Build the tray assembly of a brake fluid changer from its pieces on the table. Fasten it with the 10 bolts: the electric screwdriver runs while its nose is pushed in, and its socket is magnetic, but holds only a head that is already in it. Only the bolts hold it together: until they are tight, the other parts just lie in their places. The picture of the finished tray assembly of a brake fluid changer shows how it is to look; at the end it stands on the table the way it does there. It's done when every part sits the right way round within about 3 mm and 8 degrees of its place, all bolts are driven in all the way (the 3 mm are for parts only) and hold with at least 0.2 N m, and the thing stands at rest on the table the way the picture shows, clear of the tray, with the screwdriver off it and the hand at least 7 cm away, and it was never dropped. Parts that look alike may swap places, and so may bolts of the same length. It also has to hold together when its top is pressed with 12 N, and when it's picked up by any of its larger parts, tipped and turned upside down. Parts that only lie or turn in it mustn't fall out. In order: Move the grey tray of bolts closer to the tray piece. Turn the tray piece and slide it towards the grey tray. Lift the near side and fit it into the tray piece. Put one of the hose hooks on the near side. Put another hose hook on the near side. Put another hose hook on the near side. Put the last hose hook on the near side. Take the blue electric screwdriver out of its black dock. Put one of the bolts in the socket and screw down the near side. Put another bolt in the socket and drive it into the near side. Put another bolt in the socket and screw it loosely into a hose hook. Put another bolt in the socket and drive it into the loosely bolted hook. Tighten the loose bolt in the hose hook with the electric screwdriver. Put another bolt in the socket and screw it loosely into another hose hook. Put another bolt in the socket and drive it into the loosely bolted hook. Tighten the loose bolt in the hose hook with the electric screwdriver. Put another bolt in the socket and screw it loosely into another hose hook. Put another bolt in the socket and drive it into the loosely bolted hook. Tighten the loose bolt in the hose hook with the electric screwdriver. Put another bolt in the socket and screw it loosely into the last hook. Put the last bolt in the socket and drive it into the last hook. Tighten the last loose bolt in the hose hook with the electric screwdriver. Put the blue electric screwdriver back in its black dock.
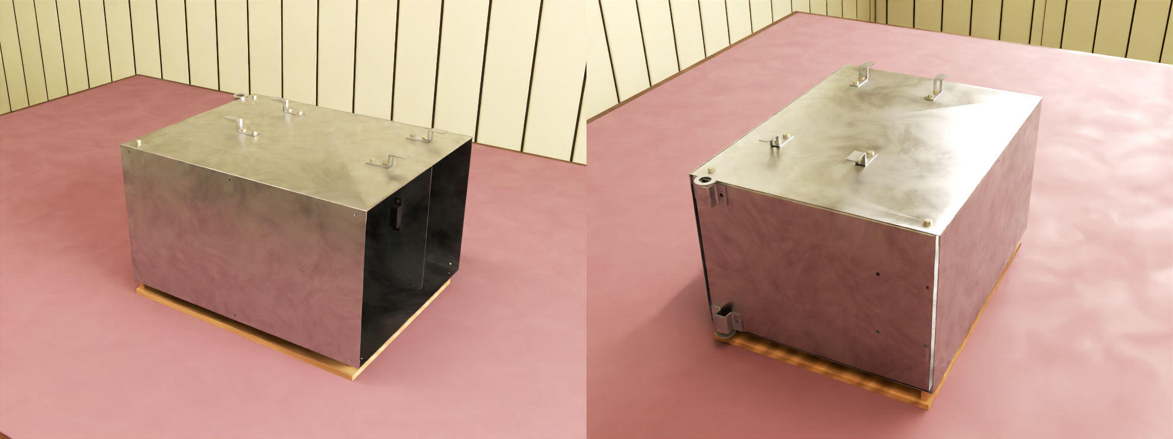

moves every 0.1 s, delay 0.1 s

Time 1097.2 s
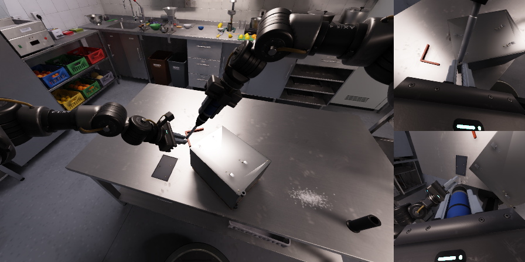C548 R506590353451587500587549501037e595524320 L487625352564567537533519408012e382563314

R501498500
R501497500 L499501499
R503494500 L497504500
R505492501500500499500 L493510500
R511490505500500497500 L487519501499501502500
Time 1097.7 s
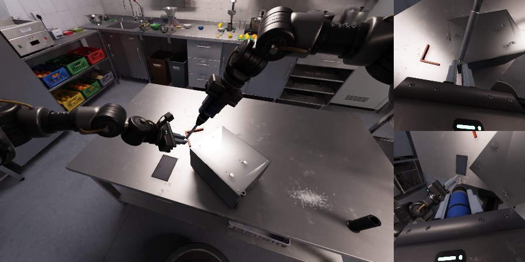C548 R507589353451587500587549501037e595524320 L486626352564567537533519408012e382563314

R515492511500500493500 L480527501499502505500
R517498517501500488500 L474533502498504509500
R518505520500500483500 L469537504497505513500
R518510522500501479500 L466539505496506517500
R517514521501501477500 L466539504495508520500
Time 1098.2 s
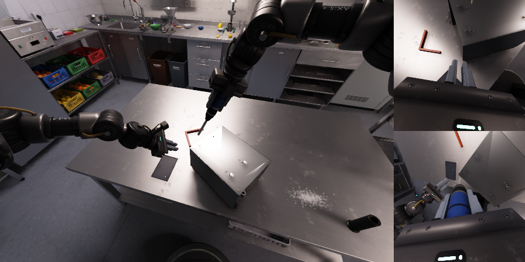C548 R516589361472596500596528500037e583515320 L473643354554579530523520405012e380567312

R515518518501501478500 L466539504494509522500
R513518514501500482500 L466538503493510523500e527491518
R510517510501500487500 L466537504493511523500
R507512506501500492500 L467537504492511522500
R503507502 L468537503492510521500
